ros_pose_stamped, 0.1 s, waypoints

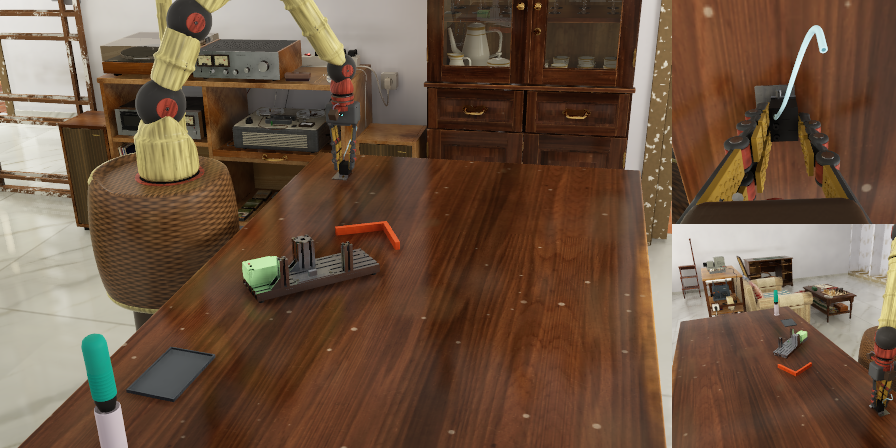R 414 359 46, -1 0 -100, 100 -1 -1, 27. Base. Camera 1073 -1803 809, -28 88 -39, 96 29 -4
pose: {position: {x: 0.4144, y: 0.3593, z: 0.0458}, orientation: {x: -0.709, y: -0.705, z: 0.001, w: 0.002}}
gripper: {position: 0.0269}
base: {forward: 0.0000, left: 0.0000, turn_left: 0.000}

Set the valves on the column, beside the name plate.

pose: {position: {x: 0.4142, y: 0.3588, z: 0.0577}, orientation: {x: -0.712, y: -0.702, z: 0.002, w: 0.002}}
gripper: {position: 0.0000}
base: {forward: 0.0000, left: 0.0008, turn_left: 0.000}
